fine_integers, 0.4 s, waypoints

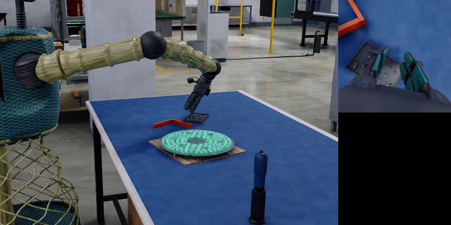R 829 -145 51, -44 17 -88, 36 93 0, 42. Base. Camera -30 -2163 646, 33 90 -27, 94 -35 0
82934,-14550,5150,-4826,-26124,-1214,4208,0,0,0

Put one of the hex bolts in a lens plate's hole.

82959,-14520,4597,-4797,-26146,-1225,4209,-1,2,-2
